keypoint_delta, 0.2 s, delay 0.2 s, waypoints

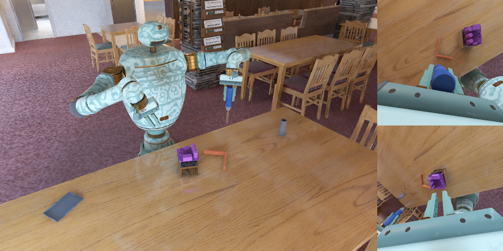R -154 575 962, 37 90 21, -91 40 -13, 13. L 200 583 1226, -8 96 -25, -98 -2 22, 32. Base. Camera 930, -1 52 85, 100 2 0

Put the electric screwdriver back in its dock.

R500500500 L609512557562503489500501520 B500500500
